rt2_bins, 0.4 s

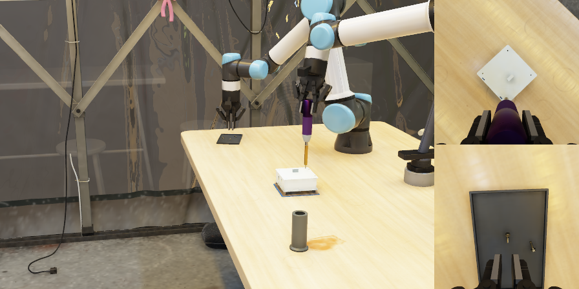R 512 -659 70, 0 -1 -100, 94 -34 0, 10. L 379 -55 265, 22 20 -95, 71 -70 1, 32. Camera 979 1712 656, -16 -95 -27, -99 17 -1

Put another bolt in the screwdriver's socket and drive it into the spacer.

0 128 128 128 128 128 128 225 128 128 125 128 128 128 190
